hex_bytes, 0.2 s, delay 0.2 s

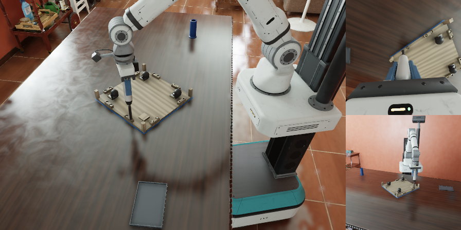R -163 603 784, -1 100 0, -31 0 95, 30. Base. Camera 776, 0 68 73, 100 0 0

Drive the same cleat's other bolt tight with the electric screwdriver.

80180C80A800800800FFF800800800
